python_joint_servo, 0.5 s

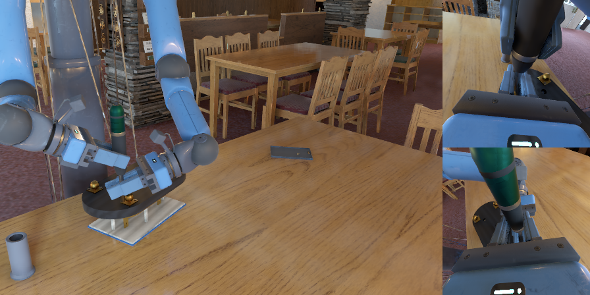R joints 12 13 90 64 -101 102, 528 -108 216, 11 88 -46, 99 -14 -4, 30. L joints -16 29 44 73 -82 78, 521 -126 139, -20 -93 -30, -98 20 4, 14. Torso joints 724. Base. Camera 1291 -403 573, -74 55 -38, 58 81 3
right.servo_j([0.209, 0.224, 1.578, 1.120, -1.755, 1.780])
right.gripper.move(0.030)
left.servo_j([-0.273, 0.514, 0.775, 1.280, -1.435, 1.356])
left.gripper.move(0.014)
torso.move(0.724)
base.move(0.000, 0.000, 0.000)

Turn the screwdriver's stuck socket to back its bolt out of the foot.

right.servo_j([0.210, 0.222, 1.580, 1.122, -1.753, 1.778])
right.gripper.move(0.000)
left.servo_j([-0.275, 0.510, 0.784, 1.278, -1.433, 1.356])
left.gripper.move(0.000)
